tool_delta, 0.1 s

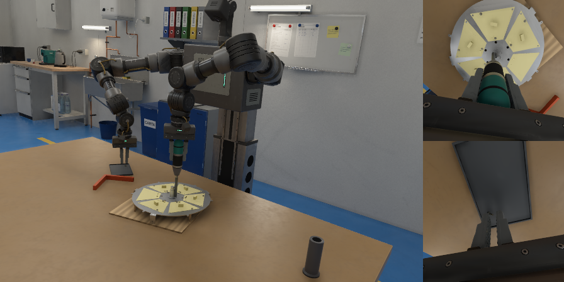R -382 560 1569, -1 100 0, -95 -1 -32, 11. L -94 396 1188, -1 100 -1, -99 -1 -12, 36. Base. Camera 1353, 2 26 96, 100 -7 0

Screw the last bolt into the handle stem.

R499500500500500480500 L500499504500500500464 B500500500
